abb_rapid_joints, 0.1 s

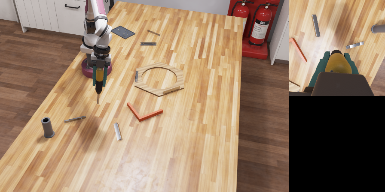R joints 60 16 101 -29 66 2, 168 -369 229, -8 -18 -98, -96 -26 13, 31. Camera 603 -1361 1107, -17 73 -66, 97 25 2
MoveAbsJ [60.2,16.4,100.9,-28.6,66.2,2.0], vmax, fine, tool0;
g_MoveTo 31.0;

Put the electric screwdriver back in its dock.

MoveAbsJ [69.0,17.3,98.2,-25.9,65.3,-3.8], vmax, fine, tool0;
g_MoveTo 21.2;
